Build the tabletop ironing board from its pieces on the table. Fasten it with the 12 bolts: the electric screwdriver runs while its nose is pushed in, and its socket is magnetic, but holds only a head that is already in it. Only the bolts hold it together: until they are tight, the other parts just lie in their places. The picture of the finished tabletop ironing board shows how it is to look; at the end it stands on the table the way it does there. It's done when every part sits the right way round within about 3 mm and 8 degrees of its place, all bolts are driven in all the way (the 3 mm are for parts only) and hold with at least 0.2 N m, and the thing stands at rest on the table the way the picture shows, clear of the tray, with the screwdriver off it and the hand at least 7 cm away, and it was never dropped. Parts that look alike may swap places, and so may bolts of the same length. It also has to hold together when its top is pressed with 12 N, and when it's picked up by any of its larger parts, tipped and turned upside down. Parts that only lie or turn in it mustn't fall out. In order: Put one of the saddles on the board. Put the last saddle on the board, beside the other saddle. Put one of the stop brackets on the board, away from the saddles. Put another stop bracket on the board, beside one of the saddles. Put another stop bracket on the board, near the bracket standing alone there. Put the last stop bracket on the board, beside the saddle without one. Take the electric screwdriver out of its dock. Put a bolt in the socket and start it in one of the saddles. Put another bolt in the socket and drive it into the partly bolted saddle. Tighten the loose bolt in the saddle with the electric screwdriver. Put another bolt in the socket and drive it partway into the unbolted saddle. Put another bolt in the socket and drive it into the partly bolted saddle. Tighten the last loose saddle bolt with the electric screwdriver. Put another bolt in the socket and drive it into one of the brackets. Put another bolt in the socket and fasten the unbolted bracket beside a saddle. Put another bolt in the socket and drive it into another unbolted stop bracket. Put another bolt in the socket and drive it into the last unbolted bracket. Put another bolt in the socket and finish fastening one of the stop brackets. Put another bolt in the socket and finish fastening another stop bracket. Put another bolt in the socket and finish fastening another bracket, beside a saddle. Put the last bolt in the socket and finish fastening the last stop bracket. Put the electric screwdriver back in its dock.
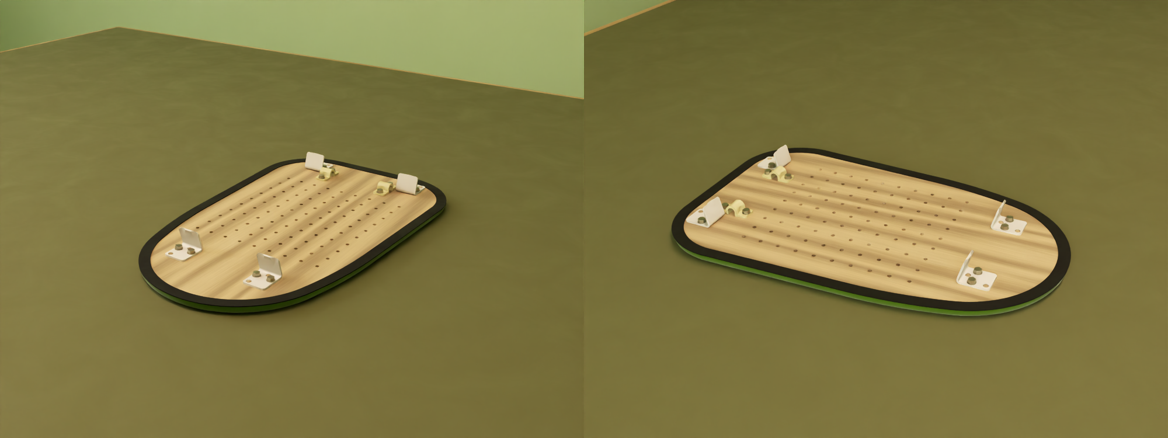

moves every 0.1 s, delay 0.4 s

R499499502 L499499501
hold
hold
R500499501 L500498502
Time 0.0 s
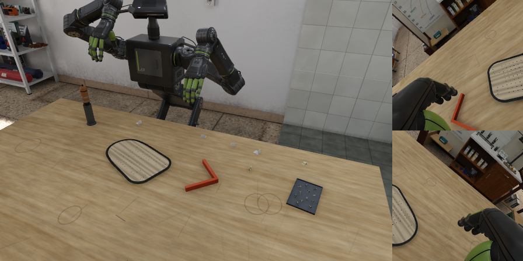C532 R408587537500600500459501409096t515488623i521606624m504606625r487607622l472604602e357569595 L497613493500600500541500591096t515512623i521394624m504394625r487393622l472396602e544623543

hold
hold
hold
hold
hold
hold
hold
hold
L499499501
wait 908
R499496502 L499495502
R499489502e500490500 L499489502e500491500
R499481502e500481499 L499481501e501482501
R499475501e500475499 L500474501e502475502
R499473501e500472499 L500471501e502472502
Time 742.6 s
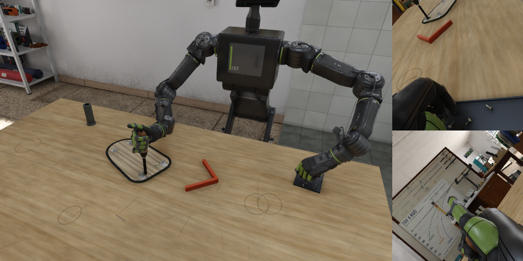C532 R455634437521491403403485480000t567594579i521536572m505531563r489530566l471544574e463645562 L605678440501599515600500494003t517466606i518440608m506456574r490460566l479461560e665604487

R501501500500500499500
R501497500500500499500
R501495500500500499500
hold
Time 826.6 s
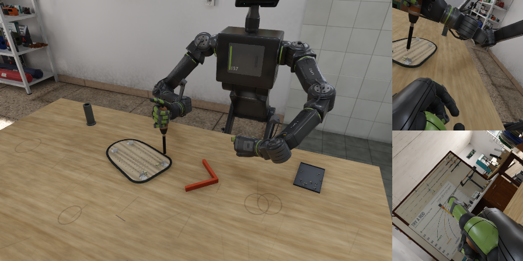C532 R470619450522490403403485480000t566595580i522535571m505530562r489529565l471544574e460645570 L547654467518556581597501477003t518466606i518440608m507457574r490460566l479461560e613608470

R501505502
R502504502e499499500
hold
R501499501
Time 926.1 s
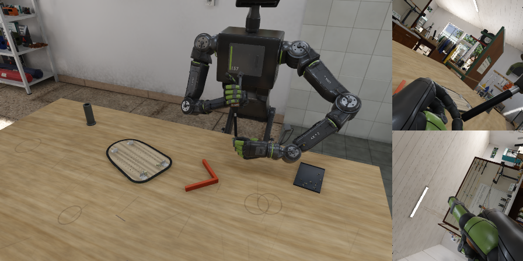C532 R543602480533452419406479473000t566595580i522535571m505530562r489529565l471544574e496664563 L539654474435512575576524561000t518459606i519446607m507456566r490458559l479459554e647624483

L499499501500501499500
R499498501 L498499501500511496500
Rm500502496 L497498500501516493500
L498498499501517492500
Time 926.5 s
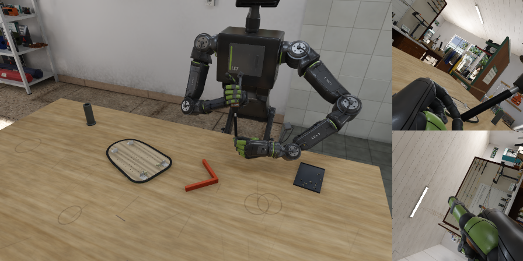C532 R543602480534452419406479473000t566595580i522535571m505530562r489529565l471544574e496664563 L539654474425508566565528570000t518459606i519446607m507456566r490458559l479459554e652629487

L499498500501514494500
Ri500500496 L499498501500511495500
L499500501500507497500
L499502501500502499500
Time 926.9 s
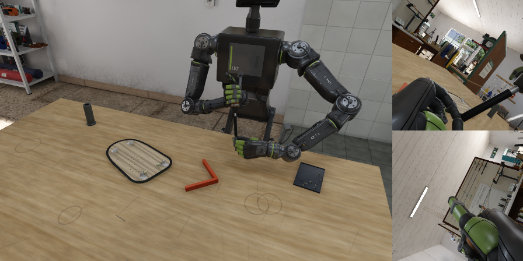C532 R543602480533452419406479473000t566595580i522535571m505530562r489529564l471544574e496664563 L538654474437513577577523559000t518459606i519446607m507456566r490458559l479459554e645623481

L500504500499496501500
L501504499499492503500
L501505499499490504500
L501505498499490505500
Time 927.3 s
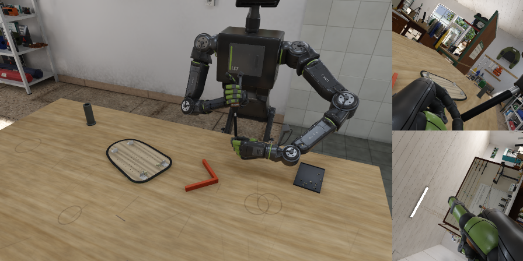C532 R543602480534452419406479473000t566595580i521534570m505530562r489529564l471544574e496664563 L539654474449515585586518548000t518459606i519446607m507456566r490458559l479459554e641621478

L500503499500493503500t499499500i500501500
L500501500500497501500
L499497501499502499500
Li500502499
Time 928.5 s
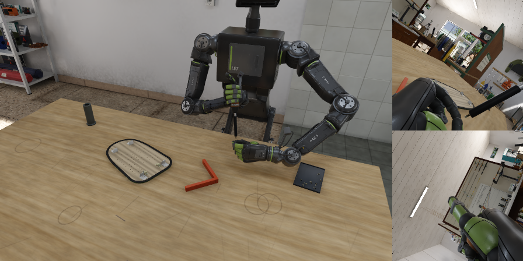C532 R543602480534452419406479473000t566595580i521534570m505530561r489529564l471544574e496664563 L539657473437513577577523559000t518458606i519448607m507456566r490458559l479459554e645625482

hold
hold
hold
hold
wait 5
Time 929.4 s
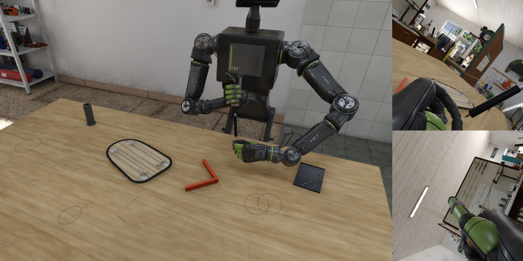C532 R543602480534452419406479473000t566595580i521534570m505530561r489529564l471544574e496664563 L539657473437513577577523559000t518458606i519448607m507456566r490458559l479459554e645625482

hold
hold
hold
hold
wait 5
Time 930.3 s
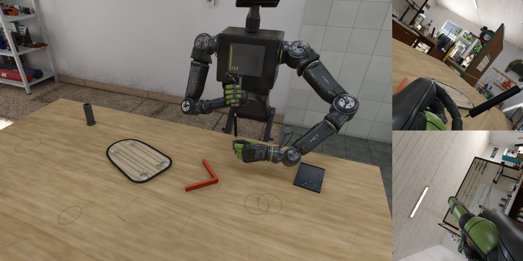C532 R543602480534452419406479473000t566595580i521534570m505530561r489529564l471544574e496664563 L539657473437513577577523559000t518458606i519448607m507456566r490458559l479459554e645625482

hold
hold
hold
hold
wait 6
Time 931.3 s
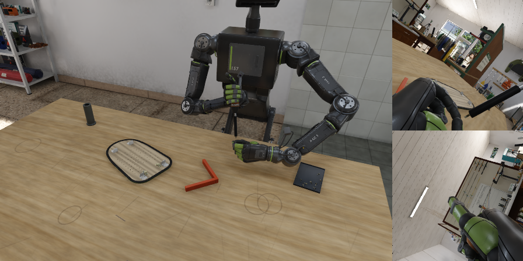C532 R543602480534452419406479473000t566595580i521534570m505530561r489529564l471544574e496664563 L539657473437513577577523559000t518458606i519448607m507456566r490458559l479459554e645625482

hold
hold
hold
hold
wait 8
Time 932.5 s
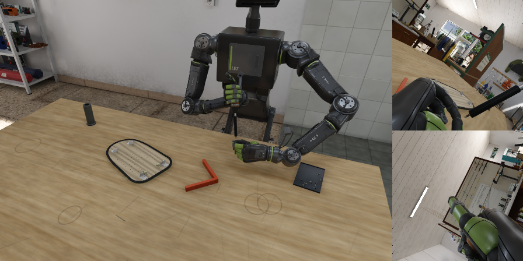C532 R543602480534452419406479473000t566595580i521534570m505530561r489529564l471544574e496664563 L539657473437513577577523559000t518458606i519448607m507456566r490458559l479459554e645625482

hold
hold
hold
hold
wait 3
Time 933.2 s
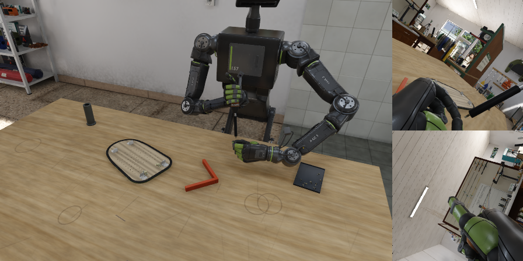C532 R543602480534452419406479473000t566595580i521534570m505530561r489529564l471544574e496664563 L539657473437513577577523559000t518458606i519448607m507456566r490458559l479459554e645625482

hold
hold
hold
hold
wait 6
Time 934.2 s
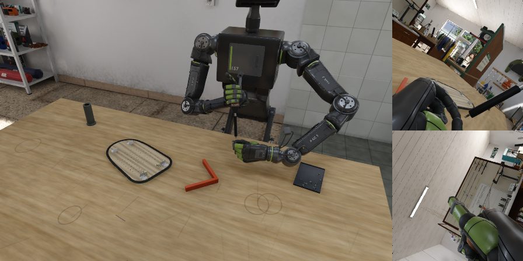C532 R543602480534452419406479473000t566595580i521534570m505530561r489529564l471544574e496664563 L539657473437513577577523559000t518458606i519448607m507456566r490458559l479459554e645625482

hold
hold
hold
hold
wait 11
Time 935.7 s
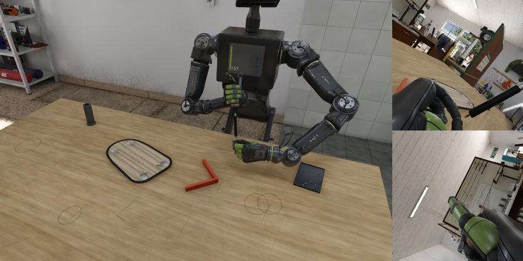C532 R543602480534452419406479473000t566595580i521534570m505530561r489529564l471544574e496664563 L539657473437513577577523559000t518458606i519448607m507456566r490458559l479459554e645625482

hold
Ri500501496
hold
hold
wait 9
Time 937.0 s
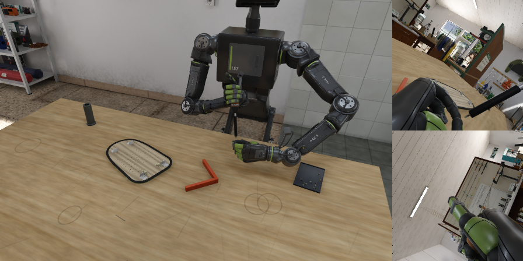C532 R543602480534452419406479473000t566595580i521534570m505530561r489529564l471544574e496664563 L539657473437513577577523559000t518458606i519448607m507456566r490458559l479459554e645625482

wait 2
L500499501
R497492504 L503502499498501498500t500500499i500499500m499500502r500501501l500500501
R494484507 L506506496495502494500t500504500i500496500r500501504l501501503
R480488502503501500500 L512505494489505488500t500507501i499493501m500502505l501502503
R464499493505502500500 L518502492483508483500t500507501i499494501m500502505r500500504l500501503
R454508486506502500500 L520500492481509480500
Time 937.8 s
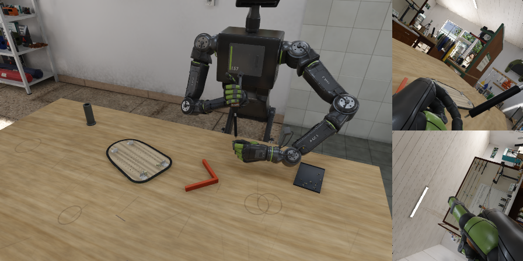C532 R543601480533452419406479473000t566595580i521534570m505530561r489529564l471544574e496664563 L539658472438514577578523558000t518459606i519447607m507456567r490458559l478460554e645625482

R452511484507502500500e467491509 L520500493481509480500m500500502r500500502l500500502
R453510484507503500500 L517500495484508483500m500499502r500500502
R455509485507503500500 L512499498489505488500
R454509485507503500500 L506499500494503494500r500501501l500500501
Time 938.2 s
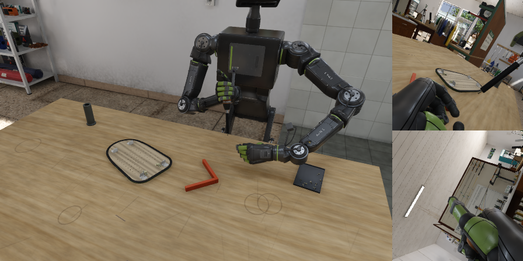C532 R530601478532457416405481474000t566595580i521534570m505530561r489529564l471544574e488662566 L547661469452543576587516546001t518466606i518440608m506458572r490459564l479461558e647613478

R452508484507503500500 L502499501
R451508483507503500500e471483507
R452508483507503500500
R453509484508503500500
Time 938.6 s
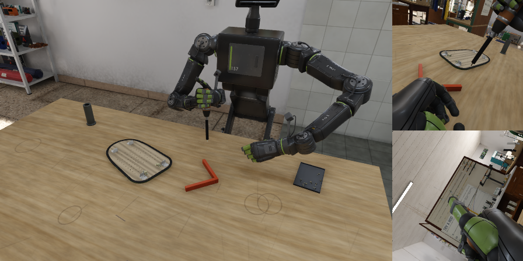C532 R509606471528465411404484476000t566595580i521534570m505530561r489529564l471544574e476658570 L553662466467564570593508537003t518466606i518440608m506457574r490459566l479461559e648603476

R454509485508503500500
R454510485507503500500
R453510484507503500500
R455513484507502500500
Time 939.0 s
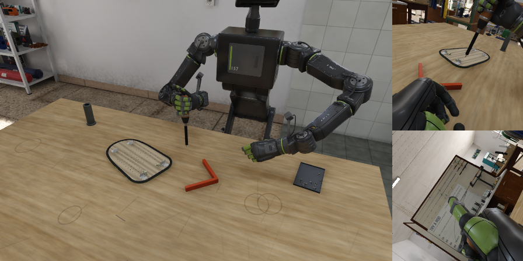C532 R488610463525474407403487478000t566595580i521534570m505530561r489529564l471544574e465651574 L553662467468564570593507536003t518466606i518440608m506457574r490460566l479461560e648603476

R460516485507502500500
R473520491505502500500
R488522497503501500500
R498518501
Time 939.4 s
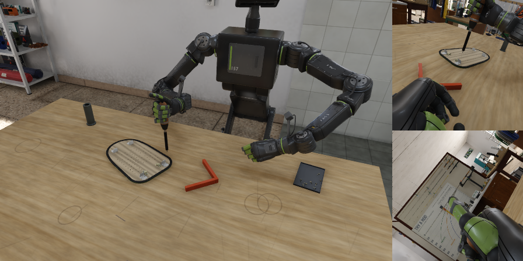C532 R468616456521483404403489480000t566595580i521534570m505530561r489529564l471544574e458645575 L552662467468564570593507536003t518466606i518440608m506457574r490460566l479461560e648603476

R500509502
R500503501
R501502500
R501501501
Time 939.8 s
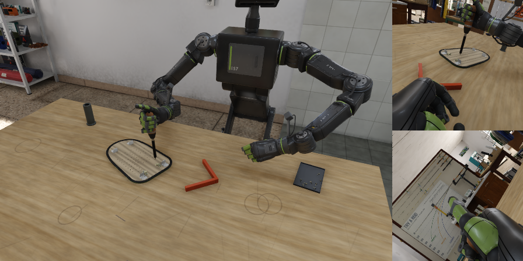C532 R460625454520488403402491481000t566595580i521534570m505530561r489529564l471544574e458646577 L552662467468564570593507536003t518466606i518440608m506457574r490460566l479461560e648603476

R501500501
hold
hold
hold
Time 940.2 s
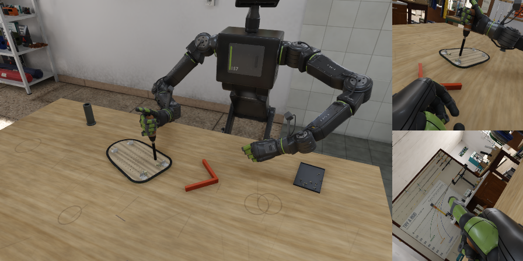C532 R460627454520488403402491481000t566595580i521534570m505530561r489529564l471544574e459646577 L552662467468564570593507536003t518466606i518440608m506457574r490460566l479461560e648603476

hold
hold
hold
hold
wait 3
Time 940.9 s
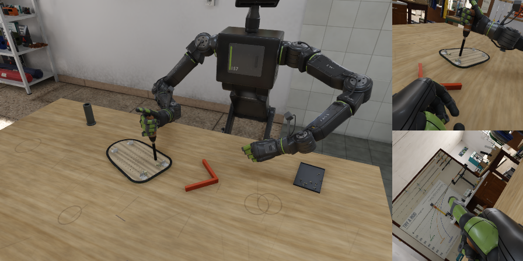C532 R461627454520488403402491481000t566595580i521534570m505530561r489529564l471544574e459646577 L552662467468564570593507536003t518466606i518440608m506457574r490460566l479461560e648603476

hold
hold
hold
hold
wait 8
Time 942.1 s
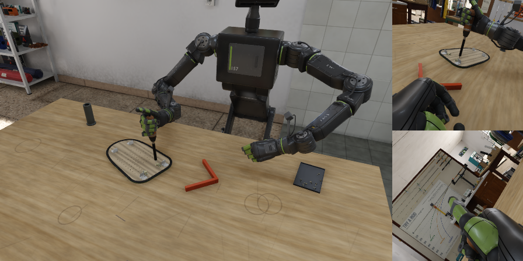C532 R461627454520488403402491481000t566595580i521534570m505530561r489529564l471544574e459646577 L552662467468564570593507536003t518466606i518440608m506457574r490460566l479461560e648603476

hold
hold
hold
hold
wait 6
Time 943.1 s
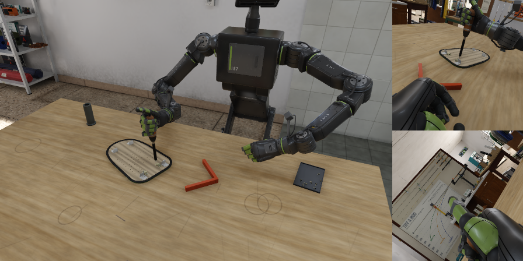C532 R461627454520488403402491481000t566595580i521534570m505530561r489529564l471544574e459646577 L552662467468564570593507536003t518466606i518440608m506457574r490460566l479461560e648603476

hold
hold
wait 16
R501499500
R501500500
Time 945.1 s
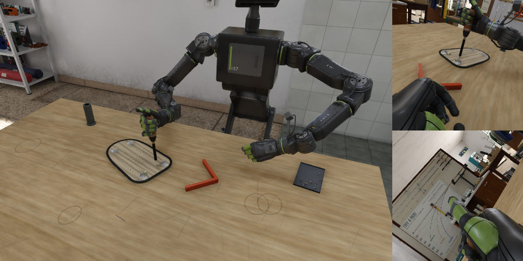C532 R461627454520488403402491481000t566595580i521534570m505530561r489529564l471544574e459646577 L552662467468564570593507536003t518466606i518440608m506457574r490460566l479461560e648603476

R501501500
R500503501
R500504501
R500504501
hold
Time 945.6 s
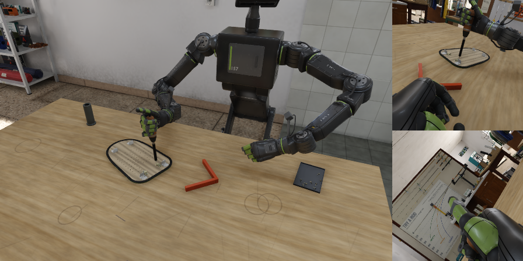C532 R461627453520488403402491481000t566595580i521534570m505530561r489529564l471544574e459647576 L552662467468564570593507536003t518466606i518440608m506457574r490460566l479461560e648603476

hold
hold
hold
hold
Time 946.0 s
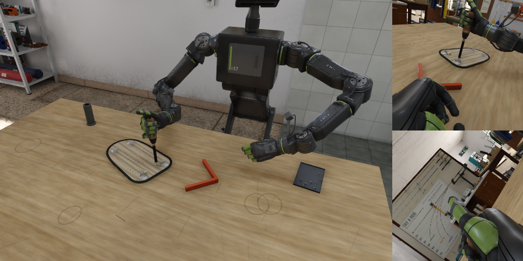C532 R461630453520488403402491481000t566595580i521534570m505530561r489529564l471544574e460647577 L552662467468564570593507536003t518466606i518440608m506457574r490460566l479461560e648603476

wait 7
R500500501
R500502501
hold
R501500501
R502499502
R503499503
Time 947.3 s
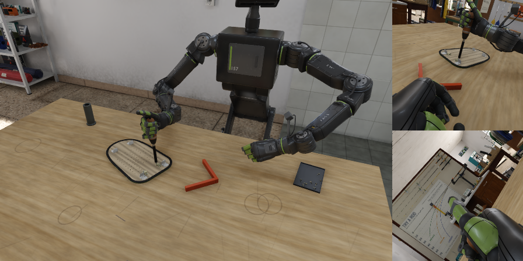C532 R461630453520488403402491481000t566595580i521534570m505530561r489529564l471544574e460648577 L552662467468564570593507536003t518466606i518440608m506457574r490460566l479461560e648603476

R502499503
hold
hold
hold
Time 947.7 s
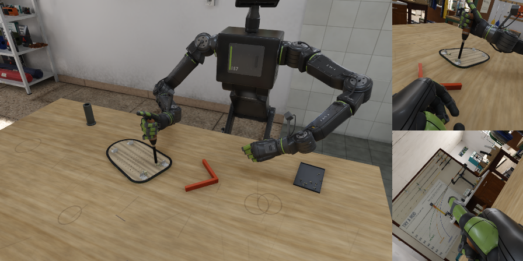C532 R461631453520488403402491481000t566595580i521534570m505530561r489529564l471544574e460648577 L552662467468564570593507536003t518466606i518440608m506457574r490460566l479461560e648603476

hold
hold
hold
hold
